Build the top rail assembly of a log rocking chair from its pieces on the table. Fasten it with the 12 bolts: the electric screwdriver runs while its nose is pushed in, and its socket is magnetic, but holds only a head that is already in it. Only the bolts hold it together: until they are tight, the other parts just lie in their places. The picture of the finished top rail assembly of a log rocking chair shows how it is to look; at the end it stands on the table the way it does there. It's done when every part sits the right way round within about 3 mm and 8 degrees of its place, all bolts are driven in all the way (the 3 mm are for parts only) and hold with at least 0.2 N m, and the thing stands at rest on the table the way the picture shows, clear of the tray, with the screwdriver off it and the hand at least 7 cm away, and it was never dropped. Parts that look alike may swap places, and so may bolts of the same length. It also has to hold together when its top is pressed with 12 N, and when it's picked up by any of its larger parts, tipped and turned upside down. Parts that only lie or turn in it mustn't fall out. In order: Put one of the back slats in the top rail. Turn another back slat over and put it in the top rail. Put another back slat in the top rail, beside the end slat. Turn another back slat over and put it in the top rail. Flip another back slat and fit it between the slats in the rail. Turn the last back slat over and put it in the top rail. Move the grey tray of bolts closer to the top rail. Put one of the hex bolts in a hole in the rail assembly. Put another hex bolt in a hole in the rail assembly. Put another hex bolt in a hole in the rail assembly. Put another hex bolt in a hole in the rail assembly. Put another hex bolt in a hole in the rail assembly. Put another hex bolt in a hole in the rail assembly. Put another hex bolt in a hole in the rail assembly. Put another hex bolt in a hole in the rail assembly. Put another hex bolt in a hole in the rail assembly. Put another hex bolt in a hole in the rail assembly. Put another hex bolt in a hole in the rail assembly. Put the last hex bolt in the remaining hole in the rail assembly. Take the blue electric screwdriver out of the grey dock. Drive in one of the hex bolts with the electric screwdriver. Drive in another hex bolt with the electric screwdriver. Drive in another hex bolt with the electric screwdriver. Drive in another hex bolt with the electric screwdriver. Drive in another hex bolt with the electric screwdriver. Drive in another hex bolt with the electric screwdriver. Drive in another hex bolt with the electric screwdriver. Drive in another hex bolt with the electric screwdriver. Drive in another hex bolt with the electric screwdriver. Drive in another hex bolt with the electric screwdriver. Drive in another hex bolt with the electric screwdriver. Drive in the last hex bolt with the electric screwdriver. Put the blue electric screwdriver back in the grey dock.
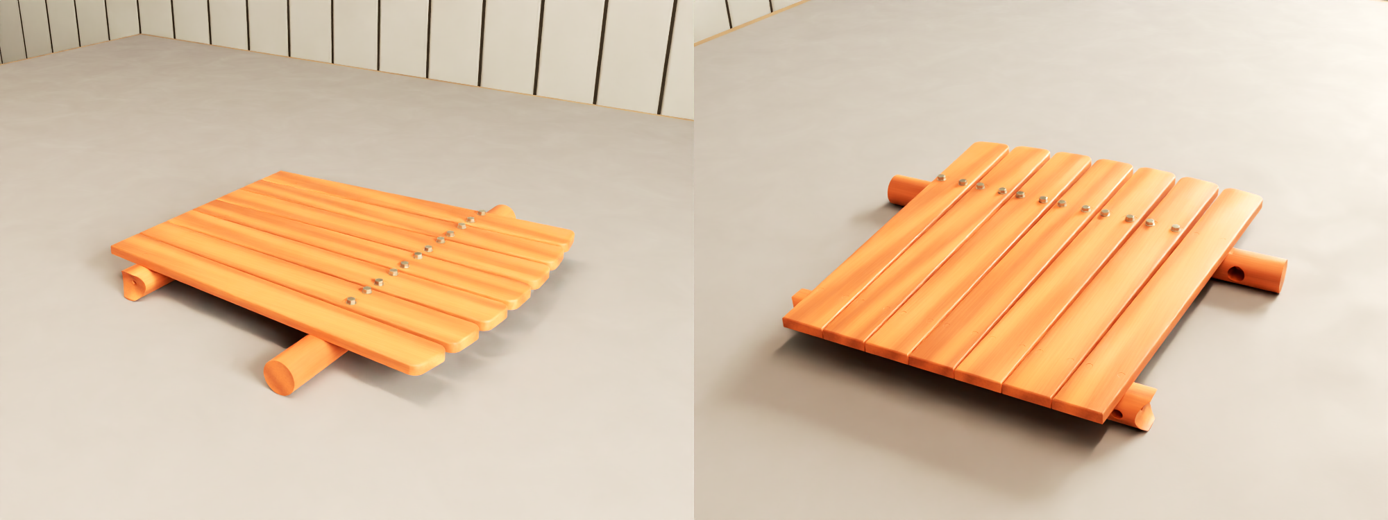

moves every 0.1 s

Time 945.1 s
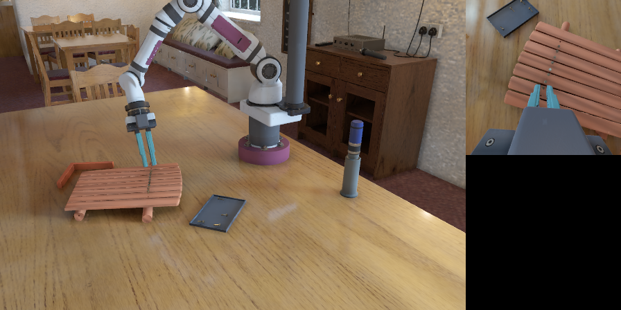C525 R436624508520587456407502463015

R519486486507495508500
R528493478511492512495
R534500474514489515500
R533504474516488516500
R528504476515489515500
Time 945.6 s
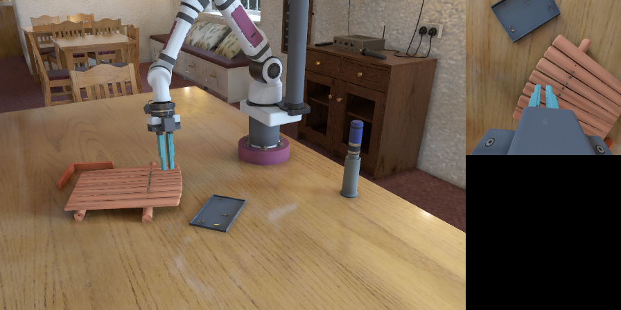C525 R453622495501598480416490446010

R523503479513490514500
R521503482511491513500
R520504483511491512500
R520504483512491512500
R521503481513490514500
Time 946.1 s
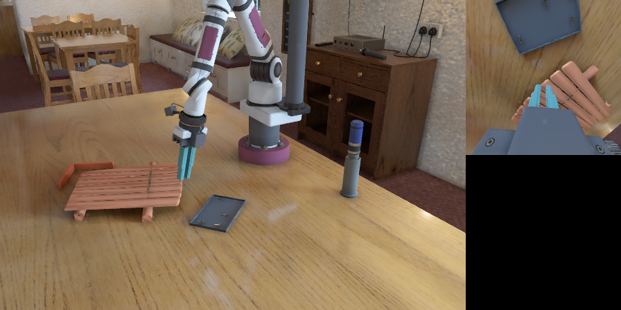C525 R465624484478598501431485430010

R522503479514489516500
R525502476515488518500
R528502474516487519500
R531502471517486520500
R532502469518487519500
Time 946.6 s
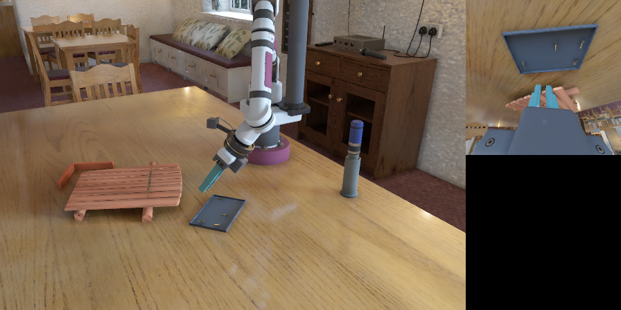C525 R482625469443580519455489412010

R531503470516488516500
R527506474512490513500
R520509481508493510500
R513512487505496506500
R506516493503498502500
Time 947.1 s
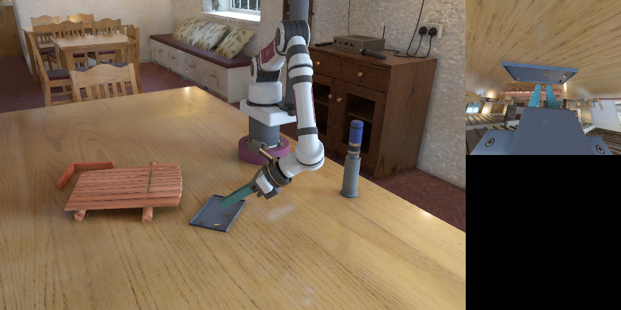C525 R494631458426563524468498405010

R501516498
R499509500
hold
hold
hold
hold
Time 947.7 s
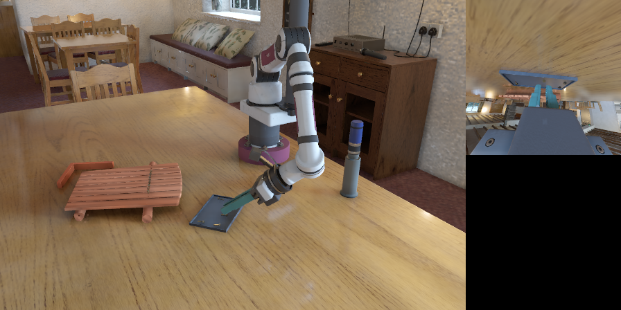C525 R494634457426563524468498405010

hold
hold
hold
hold
hold
R500501500
hold
R500500500
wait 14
R500503500500499500500
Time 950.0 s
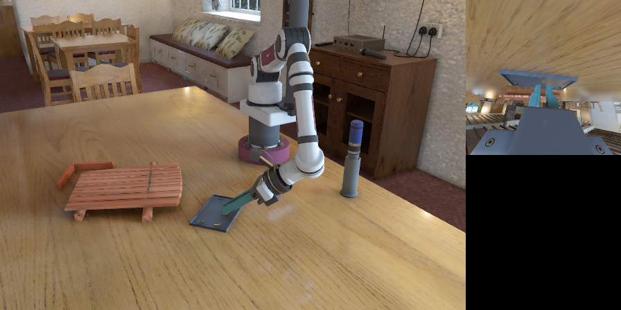C525 R494634457426563524468498405010

R501505500
R501506500500499500500
R501505500
R500504500
R500503500
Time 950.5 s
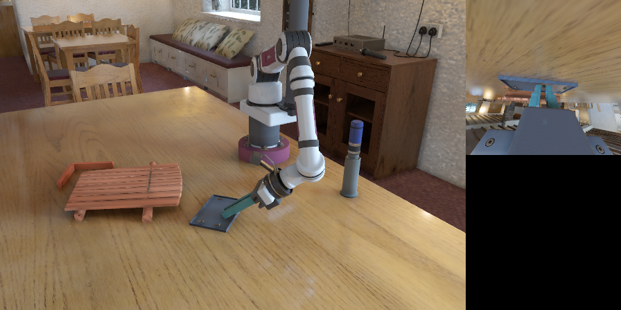C525 R494637457426563523469498405010

R500503500
hold
R500500500
hold
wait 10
R500501500500500500490
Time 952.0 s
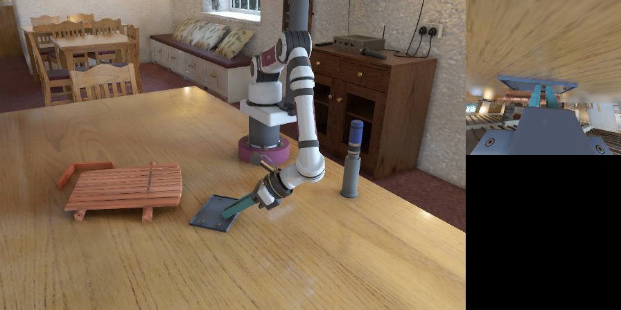C525 R495637457426563523469498405010

hold
hold
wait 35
R500500500
R499490501499500499500
R497478503498501498500
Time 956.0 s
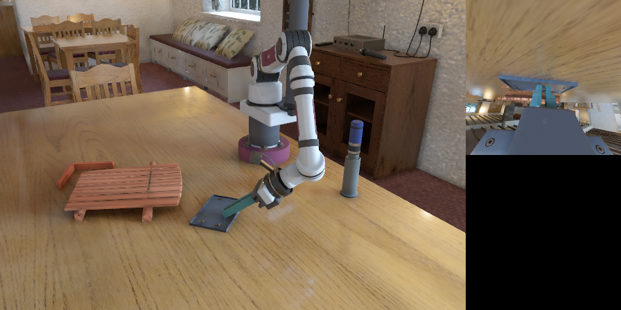C525 R494635457426563522469498405006

R488475512495505494500
R477480523491508490500
R469487532487511485500
R465492536484513482500
R466496536483514481500
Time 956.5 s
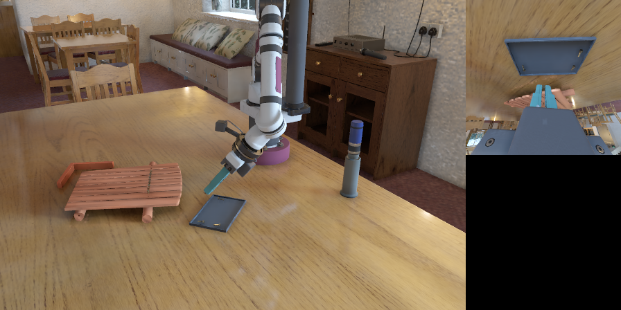C525 R481625470445582517454488412006

R468497533483514480500
R471497530484514481500
R473496527484513482500
R476497522486512484500
R478497519487510486500
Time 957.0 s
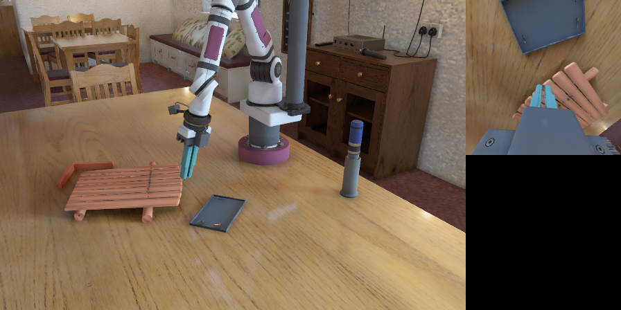C525 R464623486480598499430485430006

R480496518489509487500
R480495518489509488500
R479495520489509487500
R476495523487510486500
R471495526486511485500
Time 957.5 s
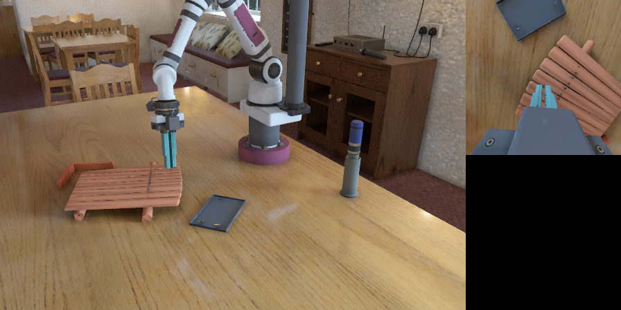C525 R451620498503597478415491447006

R467495528485511484500
R469497527487509486500
R473500523490508489500
R481506516494505493500
R489511509497503496500
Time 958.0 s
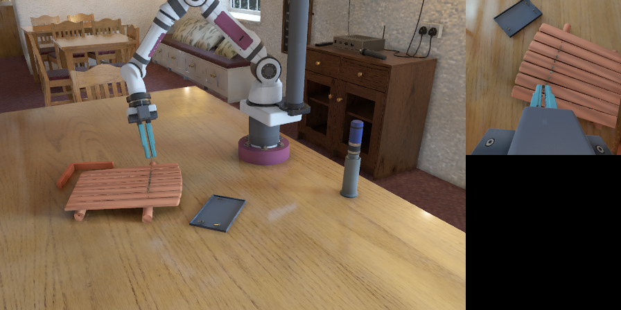C525 R436620512520587455407502462006

R496514504499502498500
R499515501
R500510500
hold
hold
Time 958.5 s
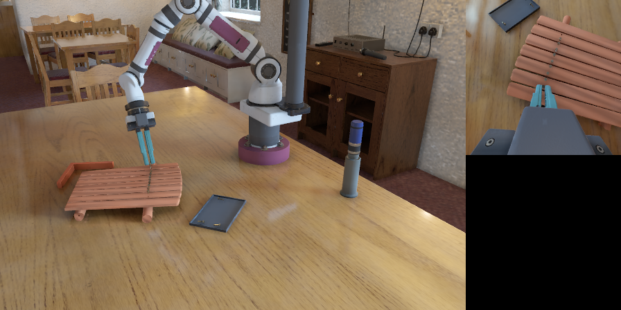C525 R435626513521586454407503464006

hold
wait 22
R501501500
R501503500
R501503500
R501503500
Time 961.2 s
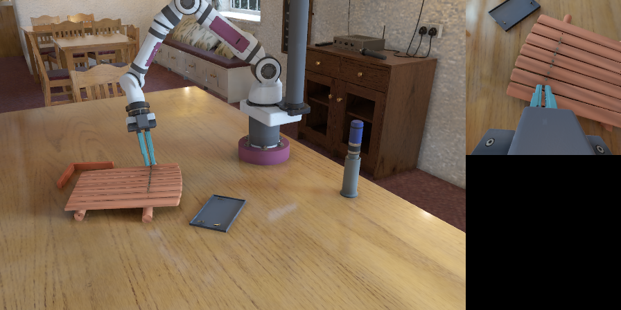C525 R435626513521586454407503464006

R500503500
R500503500
R500502500
R500502500
R500502500
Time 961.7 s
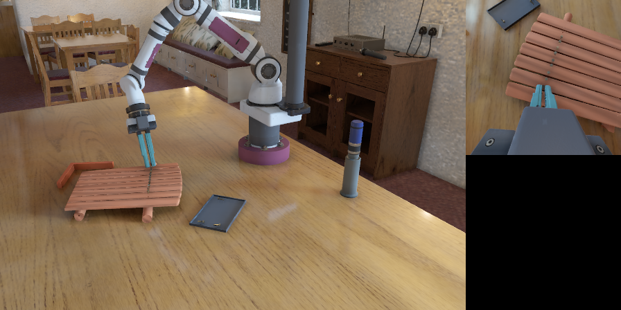C525 R435628513521586454407503464006

hold
hold
hold
hold
hold
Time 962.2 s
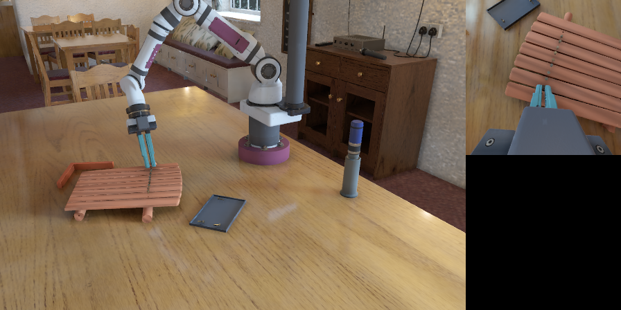C525 R435628513521586454407503464006

hold
hold
hold
R500501500
hold
